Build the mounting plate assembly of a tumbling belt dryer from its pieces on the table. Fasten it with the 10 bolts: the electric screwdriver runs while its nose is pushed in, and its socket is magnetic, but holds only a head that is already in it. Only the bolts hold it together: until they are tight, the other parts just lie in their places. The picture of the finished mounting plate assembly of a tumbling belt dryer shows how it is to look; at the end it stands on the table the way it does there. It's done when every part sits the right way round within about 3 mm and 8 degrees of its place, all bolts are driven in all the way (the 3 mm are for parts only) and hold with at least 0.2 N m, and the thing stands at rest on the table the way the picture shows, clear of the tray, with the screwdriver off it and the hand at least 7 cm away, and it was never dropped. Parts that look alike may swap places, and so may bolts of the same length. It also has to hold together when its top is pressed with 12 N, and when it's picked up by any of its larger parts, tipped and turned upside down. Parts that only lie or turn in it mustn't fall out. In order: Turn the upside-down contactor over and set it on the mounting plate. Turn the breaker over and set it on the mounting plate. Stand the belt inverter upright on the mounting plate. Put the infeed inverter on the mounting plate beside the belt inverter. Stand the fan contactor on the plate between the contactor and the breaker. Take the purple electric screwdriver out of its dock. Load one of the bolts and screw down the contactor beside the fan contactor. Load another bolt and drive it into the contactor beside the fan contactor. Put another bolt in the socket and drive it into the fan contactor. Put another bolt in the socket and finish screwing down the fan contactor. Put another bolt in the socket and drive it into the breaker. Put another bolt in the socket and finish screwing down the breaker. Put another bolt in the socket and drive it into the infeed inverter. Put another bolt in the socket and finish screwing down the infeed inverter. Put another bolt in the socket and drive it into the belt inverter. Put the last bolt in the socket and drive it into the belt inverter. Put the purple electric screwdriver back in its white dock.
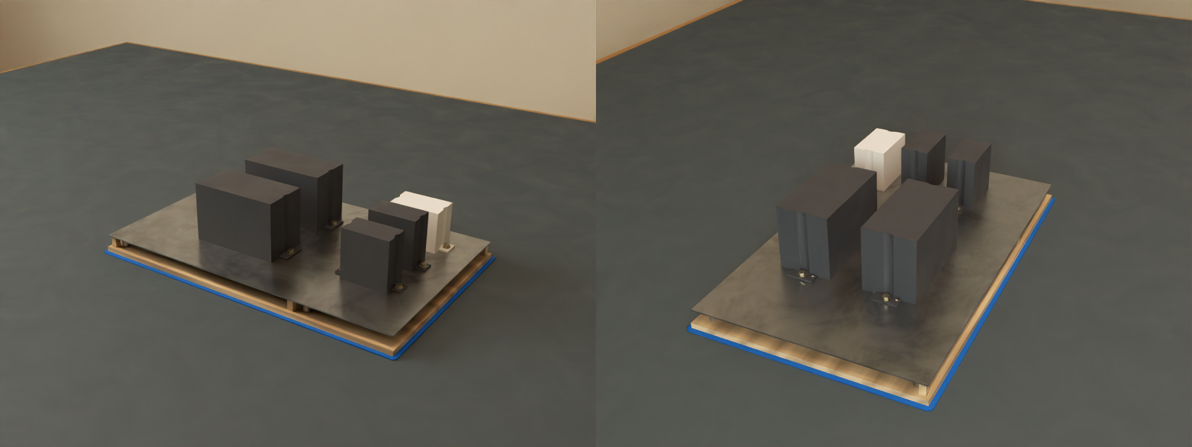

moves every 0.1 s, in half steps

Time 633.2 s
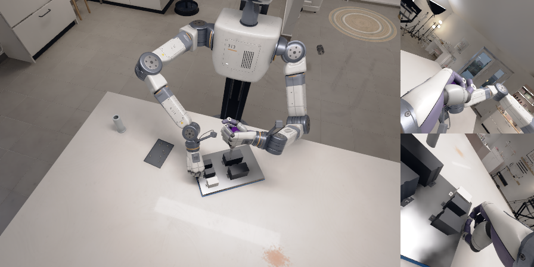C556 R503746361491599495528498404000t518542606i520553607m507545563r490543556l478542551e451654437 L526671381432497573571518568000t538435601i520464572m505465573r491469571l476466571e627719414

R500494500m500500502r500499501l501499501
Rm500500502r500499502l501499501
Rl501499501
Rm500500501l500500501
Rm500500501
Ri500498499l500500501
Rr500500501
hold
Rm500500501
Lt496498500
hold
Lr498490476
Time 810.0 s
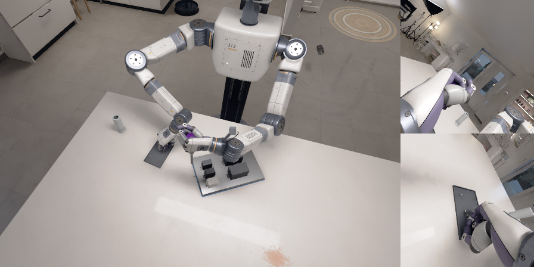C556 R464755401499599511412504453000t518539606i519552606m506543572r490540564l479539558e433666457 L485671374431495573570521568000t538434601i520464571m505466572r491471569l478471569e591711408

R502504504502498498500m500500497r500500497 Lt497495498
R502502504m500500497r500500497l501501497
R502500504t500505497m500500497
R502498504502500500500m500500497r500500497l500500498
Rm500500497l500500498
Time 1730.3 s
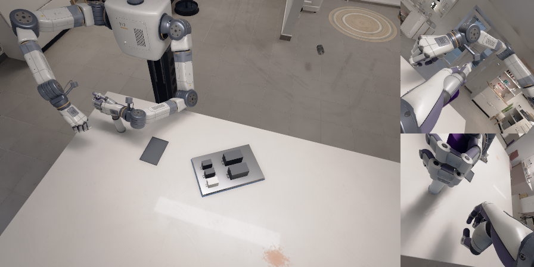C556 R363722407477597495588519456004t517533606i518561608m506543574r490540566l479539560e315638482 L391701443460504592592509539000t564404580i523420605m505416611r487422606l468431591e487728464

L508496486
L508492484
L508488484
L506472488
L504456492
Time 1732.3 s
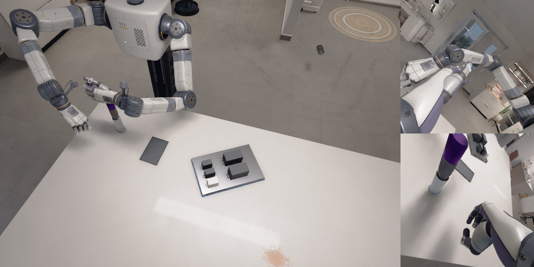C556 R363722407477597495588519456004t517533606i518561608m506543574r490540566l479539560e315638482 L393675439460504592592509539000t564404580i523420605m505416611r487422606l468431591e485719453

done
